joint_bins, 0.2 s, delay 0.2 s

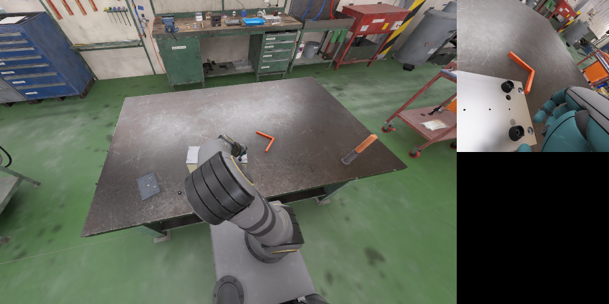R joints -83 30 -70 131 -15 29 90, 411 13 940, -1 1 -100, 52 -86 -1, 19, tips 14 18 90, 14 61 92, 5 36 62. Torso joints 587. Base. Camera 12 145 1550, 58 -12 -80, -20 -98 0

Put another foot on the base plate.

100 111 118 131 115 125 136 59 128 128 128 128 128 128 128 128 128 128 128 128 128
